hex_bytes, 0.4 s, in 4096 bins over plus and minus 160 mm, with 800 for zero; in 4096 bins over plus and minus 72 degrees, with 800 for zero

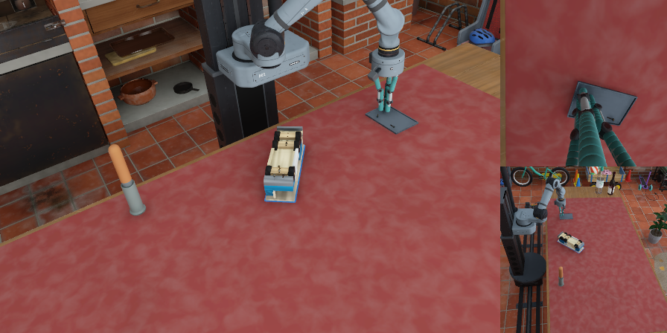R 350 888 1345, 0 100 -1, 100 0 0, 11. Base. Camera 906, -8 63 77, 99 13 0

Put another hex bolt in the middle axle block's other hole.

7FF7FF821800800800F21800800800
